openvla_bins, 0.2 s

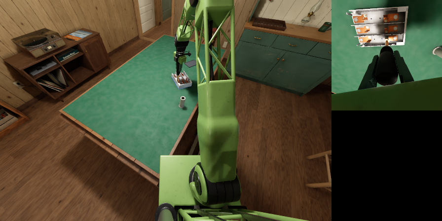R 112 -357 1015, 1 58 81, 51 70 -50, 37. Base. Head 0 54. Camera 774, 0 -59 -81

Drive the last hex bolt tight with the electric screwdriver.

128 129 129 128 128 128 1 128 128 128 128 128
